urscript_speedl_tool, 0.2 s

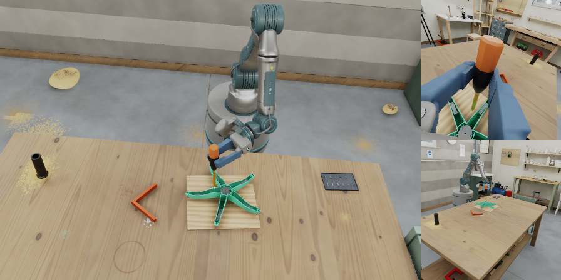R 61 1038 963, -81 30 -51, -51 8 86, 31. Base. Camera 1283, 4 70 71, 100 -6 0

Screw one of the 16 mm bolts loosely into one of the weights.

speedl(in_tool([-0.057, 0.055, 0.060, -0.23, 0.14, -0.16]), a=5)
rq_move(193)
set_base([0.000, 0.000, 0.00])
